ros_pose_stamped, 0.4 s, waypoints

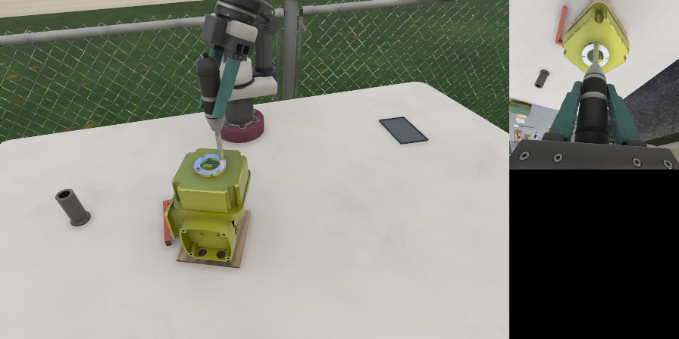R 413 -106 324, 17 -39 -91, 92 40 0, 36. Camera 866 -125 561, -74 15 -65, 22 97 -4
pose: {position: {x: 0.4132, y: -0.1058, z: 0.3243}, orientation: {x: 0.535, y: 0.817, z: -0.119, w: 0.179}}
gripper: {position: 0.0355}

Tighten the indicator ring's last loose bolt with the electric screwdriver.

pose: {position: {x: 0.4131, y: -0.1057, z: 0.3213}, orientation: {x: 0.535, y: 0.817, z: -0.118, w: 0.179}}
gripper: {position: 0.0003}
